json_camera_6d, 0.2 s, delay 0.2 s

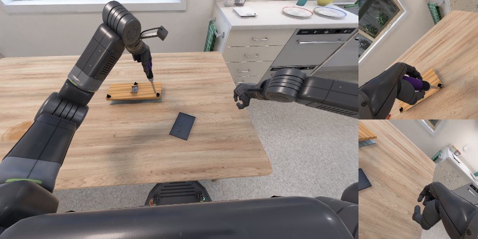R 259 -71 543, -1 54 84, -6 -84 54, 2, tips 18 34 107, 18 60 108, 7 43 74, -10 40 66, -21 39 60. L -141 -221 536, -2 58 81, 4 81 -58, 23, tips 16 -28 124, 24 -67 125, 6 -66 124, -10 -43 56, -22 -42 51. Base. Head -3 53. Camera 562, 0 -54 -84
{"right": {"position": [0.259, -0.071, 0.543], "rotation": [-0.998, 0.048, -0.041, -0.063, -0.841, 0.538], "gripper": 0.002, "thumb": [0.018, 0.034, 0.107], "index": [0.018, 0.060, 0.108], "middle": [0.007, 0.043, 0.074], "ring": [-0.010, 0.040, 0.066], "little": [-0.021, 0.039, 0.060]}, "left": {"position": [-0.141, -0.221, 0.536], "rotation": [0.999, -0.022, 0.038, 0.040, 0.811, -0.584], "gripper": 0.023, "thumb": [0.016, -0.028, 0.124], "index": [0.024, -0.067, 0.125], "middle": [0.006, -0.066, 0.124], "ring": [-0.010, -0.043, 0.056], "little": [-0.022, -0.042, 0.051]}, "base": [0.000, 0.000, 0.000], "head": [-0.059, 0.922]}

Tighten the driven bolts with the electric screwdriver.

{"right": {"position": [0.259, -0.071, 0.543], "rotation": [-0.998, 0.049, -0.040, -0.062, -0.841, 0.537], "gripper": 0.003, "thumb": [0.018, 0.034, 0.106], "index": [0.018, 0.061, 0.108], "middle": [0.007, 0.043, 0.073], "ring": [-0.010, 0.040, 0.066], "little": [-0.021, 0.039, 0.060]}, "left": {"position": [-0.141, -0.221, 0.536], "rotation": [0.999, -0.022, 0.038, 0.040, 0.811, -0.583], "gripper": 0.008, "thumb": [0.018, -0.048, 0.117], "index": [0.021, -0.054, 0.121], "middle": [0.006, -0.056, 0.120], "ring": [-0.010, -0.043, 0.055], "little": [-0.021, -0.042, 0.051]}, "base": [0.000, 0.000, 0.000], "head": [-0.059, 0.922]}
